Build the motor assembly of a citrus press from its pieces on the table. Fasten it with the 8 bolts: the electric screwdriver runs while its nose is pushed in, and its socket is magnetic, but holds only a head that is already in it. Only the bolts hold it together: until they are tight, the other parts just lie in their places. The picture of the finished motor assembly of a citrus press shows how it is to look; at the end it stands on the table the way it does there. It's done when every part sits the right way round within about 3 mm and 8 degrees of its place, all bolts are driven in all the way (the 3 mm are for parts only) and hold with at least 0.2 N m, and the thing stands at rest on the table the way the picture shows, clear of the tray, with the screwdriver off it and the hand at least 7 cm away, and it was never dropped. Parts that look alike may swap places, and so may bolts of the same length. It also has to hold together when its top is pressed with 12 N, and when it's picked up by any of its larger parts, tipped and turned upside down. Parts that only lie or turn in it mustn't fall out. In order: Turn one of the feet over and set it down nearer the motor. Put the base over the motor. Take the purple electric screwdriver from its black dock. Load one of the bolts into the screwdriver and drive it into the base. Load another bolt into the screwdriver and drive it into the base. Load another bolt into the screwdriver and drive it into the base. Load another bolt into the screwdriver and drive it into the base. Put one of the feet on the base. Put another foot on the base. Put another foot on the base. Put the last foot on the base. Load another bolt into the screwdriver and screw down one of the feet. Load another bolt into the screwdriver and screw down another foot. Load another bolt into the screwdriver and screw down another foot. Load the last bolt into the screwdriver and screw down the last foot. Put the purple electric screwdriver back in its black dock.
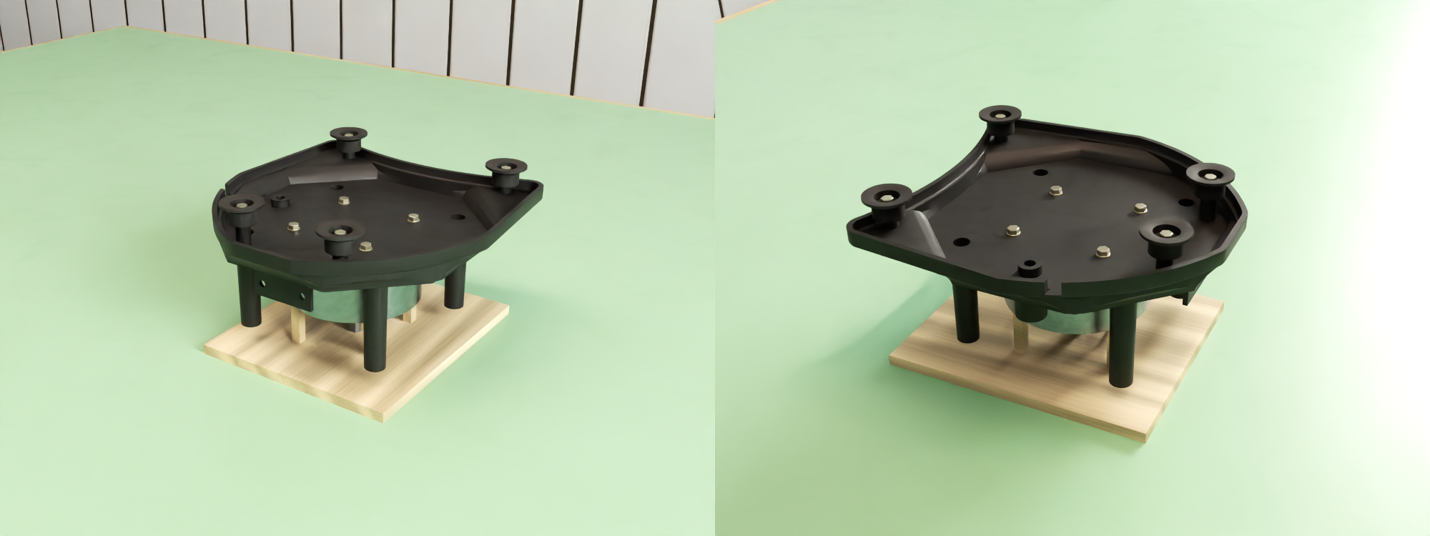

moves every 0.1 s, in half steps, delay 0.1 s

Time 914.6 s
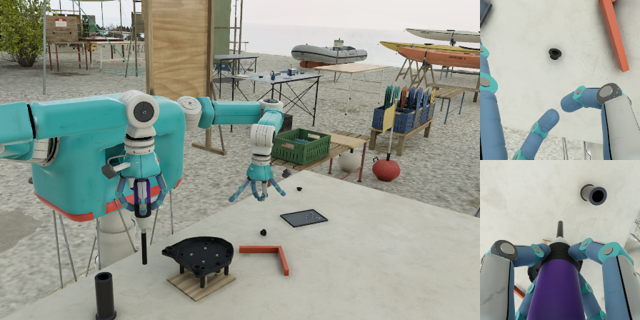C519 R451596453502600499474501597028t500478620i520500619m500519619r479500620e385548421 L520635557499600500537501407008t500511611i592500612m500489611r407500611e530578629

Ri467498475m496469478r536498473
Ri467498475m496469478r536498473
Ri467498475m496469478r536498473
Ri467498475m496469478r536498473
Ri467498475m496469478r536498473
Ri467498475m496469478r536498473
Ri467498475m496469478r536498473
Ri467498475m496469478r536498473
Ri467498475m496469478r536498473
Ri467498475m496469478r536498473
Ri467498475m496469478r536498473
Ri467498475m496469478r536498473
Ri467498475m496469478r536498473
Ri467498475m496469478r536498473
Ri467498475m496469478r536498473
Ri467498475m496469478r536498473
Ri467498475m496469478r536498473
Ri467498475m496469478r536498473
Ri467498475m496469478r536498473
Ri467498475m496469478r536498473
Ri467498475m496469478r536498473
Ri467498475m496469478r536498473
Ri467498475m496469478r536498473
Ri467498475m496469478r536498473
Ri467498475m496469478r536498473
Ri467498475m496469478r536498473
Ri467498475m496469478r536498473
Ri467498475m496469478r536498473
Ri467498475m496469478r536498473
Ri467498475m496469478r536498473
Ri466498475m496469478r536498473
Ri466498475m496469478r536498473
Ri467498475m496469478r536498473
Ri467498475m496469478r536498473
Ri467498475m496469478r536498473
Ri466498475m496469478r536498473
Ri466498475m496469478r536498473
Ri467498475m496469478r536498473
Ri467498475m496469478r536498473
Ri467498475m496469478r536498473
Ri466498475m496469478r536498473
Ri466498475m496469478r536498473
Ri467498475m496469478r536498473
Ri467498475m496469478r536498473
Ri467498475m496469478r536498473
Ri466498475m496469478r536498473
Ri466498475m496469478r536498473
Ri467498475m496469478r536498473
Ri467498475m496469478r536498473 L502500499500496500500t500503500m500497500
Ri467498475m496469478r536498473 L511510496500488500500
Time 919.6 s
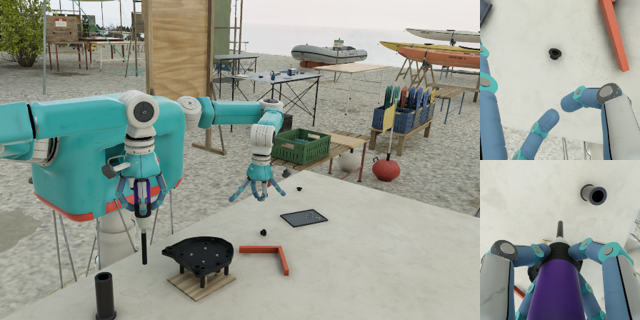C519 R451596453502600499474501597028t500478620i520500619m500519619r479500620e385548421 L520636557499600500538501408009t500511611i592500612m500489611r407500611e530579629

Ri466498475m496469478r536498473 L526524490500476500500
Ri466498475m496469478r536498473 L543542482500456500500
Ri466498475m496469478r536498473 L550558480500444500500
Ri467498475m496469478r536498473 L543568484500446500500
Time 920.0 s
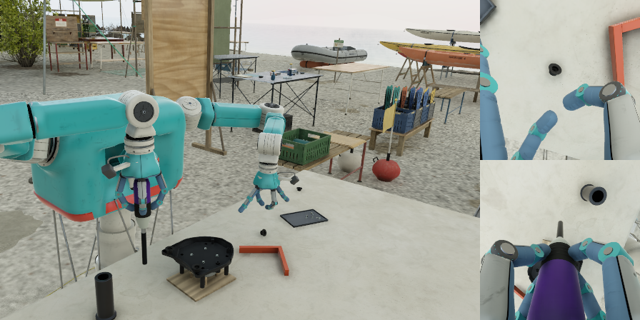C519 R451596453502600499474501597028t500478620i520500619m500519619r479500620e385548421 L530647553498600501567502426014t500514611i592500612m500486611r407500611e531584625

Ri467498475m496469478r536498473 L529566491499456498500
Ri466498475m496469478r536498473 L511552496499474498500
Ri466498475m496469478r536498473 L502536499499490498500
Ri466498475m496469478r536498473 L500524500
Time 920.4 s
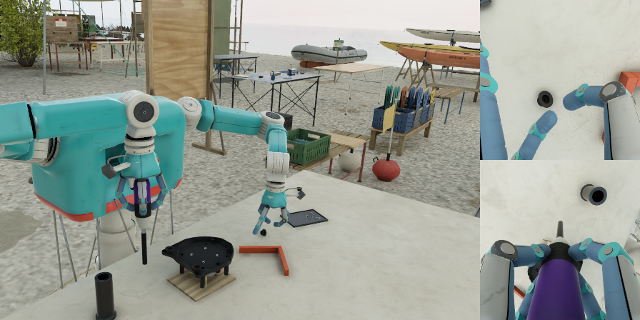C519 R451596453502600499474501597028t500478620i520500619m500519619r479500620e385548421 L533657552499600501578501438014t500514611i592500612m500486611r407500611e531591623

Ri467498475m496469478r536498473 L498518501
Ri467498475m496469478r536498473 L496514501
Ri466498475m496469478r536498473 L496514501
Ri466498475m496469478r536498473 L498514501
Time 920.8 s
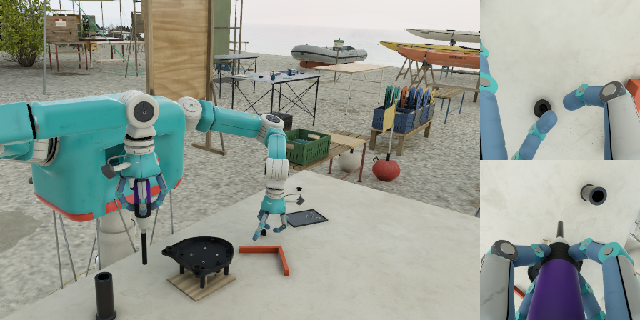C519 R451596453502600499474501597028t500478620i520500619m500519619r479500620e385548421 L532661552499600501578501438014t500514611i592500612m500486611r407500611e530593623

Ri466498475m496469478r536498473 L499512503
Ri467498475m496469478r536498473 L494510506
Ri467498474m496469478r536498473 L488506508
Ri466498475m496469478r536498473 L485502513
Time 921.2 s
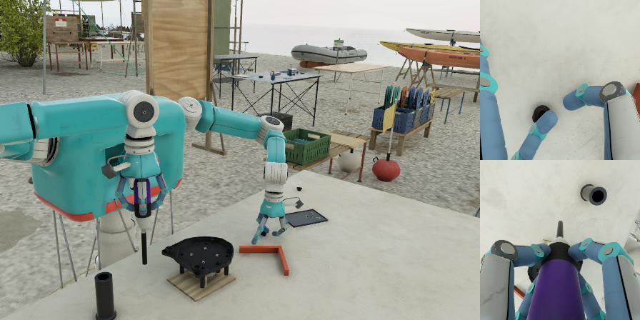C519 R451596453502600499474501597028t500478620i520500619m500519619r479500620e385548421 L531664553499600500578501438013t500514611i592500612m500487611r407500611e530595623

Ri467498475m496469478r536498473 L486500515
Ri467498475m496469478r536498473 L487494512
Ri466498475m496469478r536498473 L488486510
Ri466498475m496469478r536498473 L492480507
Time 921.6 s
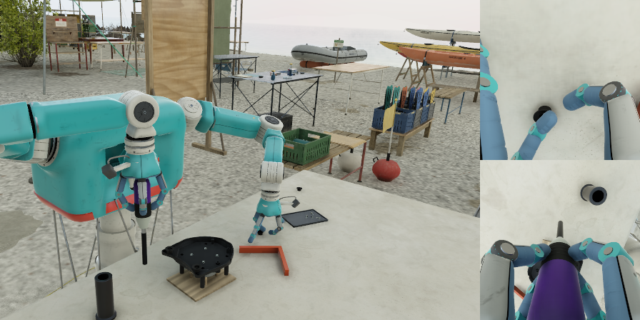C519 R451596453502600499474501597028t500478620i520500619m500519619r479500620e385548421 L529663555499600501578501438014t500514611i592500612m500486611r407500611e530594626

Ri466498474m496469478r536498473 L495478506
Ri467498474m496469478r536498473 L499478503
Ri467498475m496469478r536498473 L499478503
Ri467498475m496469478r536498473 L496480501e503484501
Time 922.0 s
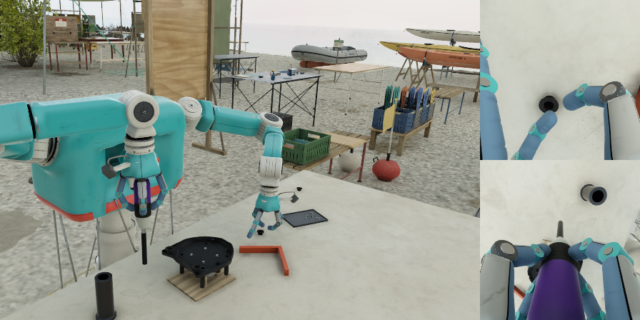C519 R451596453502600499474501597028t500478620i520500619m500519619r479500620e385548421 L528659556499600500578501438014t500514611i592500612m500486611r407500611e530592627

Ri467498475m496469478r536498473 L496482501
R498496501i466498475m496469478r536498473 L497484503
Ri466498475m496469478r536498473
Ri466498474m496469478r536498473
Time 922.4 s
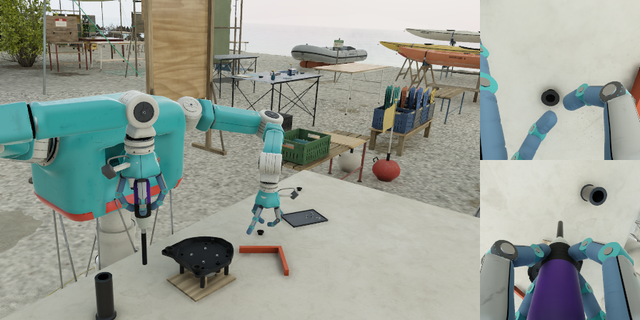C519 R451596453502600499474501597028t500478620i520500619m500519619r479500620e385548421 L528657556499600501578501438014t500514611i592500612m500486611r407500611e530590627

Ri467498474m496469478r536498473
Ri467498475m496469478r536498473 L498496501
Ri467498475m496469478r536498473
Ri467498475m496469478r536498473
Ri466498475m496469478r536498473
Ri466498475m496469478r536498473
Ri466498474m496469478r536498473
Ri467498474m496469478r536498473
Ri467498475m496469478r536498473
Ri467498475m496469478r536498473
Ri467498475m496469478r536498473
Ri466498474m496469478r536498473
Ri466498474m496469478r536498473
Ri467498475m496469478r536498473
Ri467498475m496469478r536498473
Ri467498475m496469478r536498473
Ri466498474m496469478r536498473
Ri466498474m496469478r536498473
Ri467498475m496469478r536498473
Ri467498475m496469478r536498473
Ri467498475m496469478r536498473
Ri466498474m496469478r536498473
Ri466498474m496469478r536498473
Ri467498475m496469478r536498473
Ri467498475m496469478r536498473
Ri467498475m496469478r536498473
Ri466498474m496469478r536498473
Ri466498474m496469478r536498473
Ri467498475m496469478r536498473
Ri467498475m496469478r536498473
Ri467498474m496469478r536498473
Ri466498474m496469478r536498473
Ri467498475m496469478r536498473
Ri467498475m496469478r536498473
Ri467498474m496469478r536498473
Ri466498474m496469478r536498473
Ri467498475m496469478r536498473
Ri467498475m496469478r536498473
Ri467498474m496469478r536498473
Ri467498474m496469478r536498473
Ri467498475m496469478r536498473
Ri467498475m496469478r536498473
Ri467498475m496469478r536498473
Ri467498474m496469478r536498473
Ri467498474m496469478r536498473
Ri467498475m496469478r536498473
Ri467498475m496469478r536498473
Ri467498475m496469478r536498473
Ri467498474m496469478r536498473
Ri467498474m496469478r536498473
Ri467498475m496469478r536498473
Ri467498475m496469478r536498473
Ri467498475m496469478r536498473
Ri467498474m496469478r536498473
Ri467498474m496469478r536498473
Ri467498475m496469478r536498473
Ri467498475m496469478r536498473
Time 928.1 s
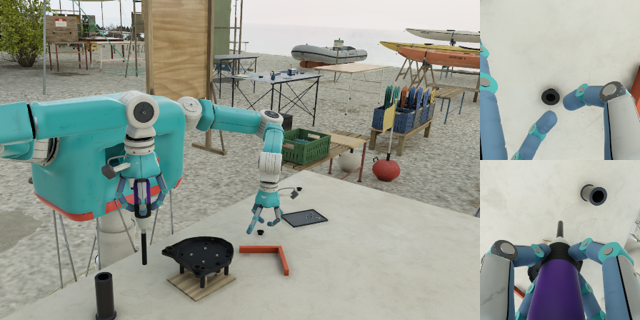C519 R451596453502600499474501597028t500478620i520500619m500519619r479500620e385548421 L528657556499600501578501438014t500514611i592500612m500486611r407500611e530590627

Ri467498475m496469478r536498473
Ri467498474m496469478r536498473
Ri467498474m496469478r536498473
Ri467498475m496469478r536498473
Ri467498475m496469478r536498473
Ri467498475m496469478r536498473
Ri467498474m496469478r536498473
Ri467498474m496469478r536498473
Ri467498475m496469478r536498473
Ri467498475m496469478r536498473
Ri467498475m496469478r536498473
Rt499525484i467498474m496469478r536498473
Ri467498474m496469478r536498473
Ri467498475m496469478r536498473
Ri467498475m496469478r536498473
Ri467498475m496469478r536498473
Ri467498475m496469478r536498473
Ri467498475m496469478r536498473
Ri467498475m496469478r536498473
Ri467498475m496469478r536498473
Ri467498475m496469478r536498473
Ri466498475m496469478r536498473
Ri466498475m496469478r536498473
Ri467498475m496469478r536498473
Ri467498475m496469478r536498473
Ri467498475m496469478r536498473
Ri466498475m496469478r536498473
Ri466498475m496469478r536498473
Ri467498475m496469478r536498473
Ri467498475m496469478r536498473
Ri466498475m496469478r536498473
Ri466498475m496469478r536498473
Ri466498475m496469478r536498473
Ri467498475m496469478r536498473
Ri467498475m496469478r536498473
Ri466498475m496469478r536498473
Ri466498475m496469478r536498473
Ri466498475m496469478r536498473
Ri467498475m496469478r536498473
Ri467498475m496469478r536498473
Ri466498475m496469478r536498473
Ri466498475m496469478r536498473
Ri466498475m496469478r536498473
Ri466498475m496469478r536498473
Ri466498475m496469478r536498473
Ri466498475m496469478r536498473
Ri466498475m496469478r536498473 L494496506t500507500m500493500
Ri466498475m496469478r536498473 L481494514500498500500t500514501m500487500
Ri466498475m496469478r536498473 L478494515t500512501
Ri466498475m496469478r536498473 L486496509t500507500
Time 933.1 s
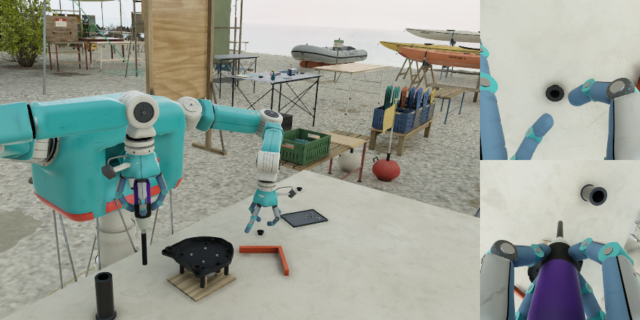C519 R451596453502600499474501597028t500478620i520500619m500519619r479500620e385548421 L525657558499600501579501439035t500525612i592500612m500477611r407500611e529589629

Ri466498475m496469478r536498473 Lt500502499
Ri466498475m496469478r536498473
Ri466498475m496469478r536498473 L499496503
Ri466498475m496469478r536498473
Ri466498475m496469478r536498473
Ri466498475m496469478r536498473
